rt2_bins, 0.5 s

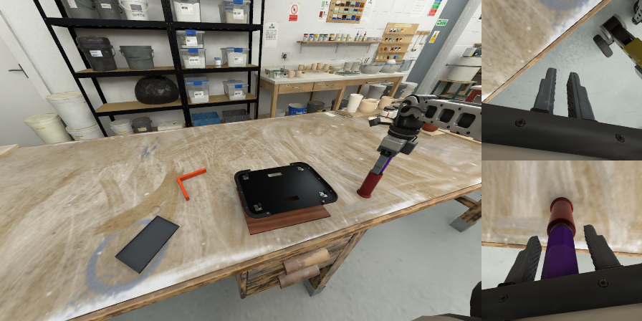R 385 -645 135, 0 0 -100, 26 -97 0, 56. L 329 301 231, 0 0 -100, -82 -58 0, 16. Base. Head -20 35. Camera 123 -30 483, 77 -28 -57, -34 -94 0

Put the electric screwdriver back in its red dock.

0 128 128 161 128 128 128 126 128 128 128 128 128 128 219 128 128 128 128 128
